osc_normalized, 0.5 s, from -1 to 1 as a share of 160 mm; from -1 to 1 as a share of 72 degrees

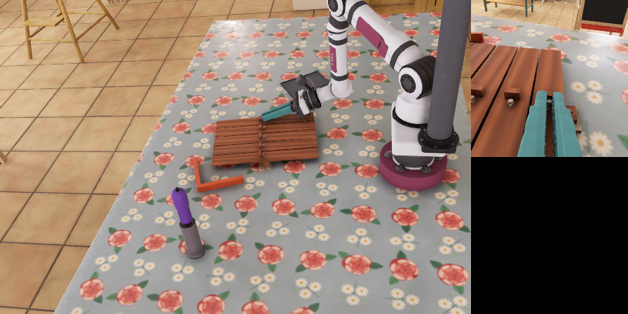R 430 -185 34, 93 16 -33, 17 -99 0, 6. Camera 111 1071 959, 26 -73 -64, -97 -22 -14

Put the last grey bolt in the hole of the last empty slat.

[0.000, 0.000, -0.010, 0.000, 0.000, 0.000, 0.48]
